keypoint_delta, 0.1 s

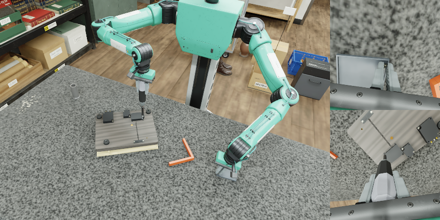R -68 728 887, 0 100 0, -95 0 32, 32. L 318 973 598, -18 98 6, -94 -19 29, 6. Base. Camera 1751, 4 69 72, 100 -6 0

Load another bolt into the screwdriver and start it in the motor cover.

R500499500491499504510499497 L510497502495500501504501498 B500500500
